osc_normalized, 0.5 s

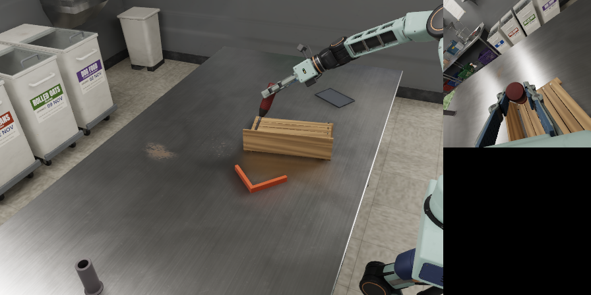R 644 -357 193, 78 27 -56, 5 -93 -37, 36. Base. Camera 194 787 859, 41 -69 -59, -88 -46 -6

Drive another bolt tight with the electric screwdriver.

[0.243, 0.189, 0.131, -0.380, 0.278, 0.005, 1.00, 0.000, 0.000, 0.000]
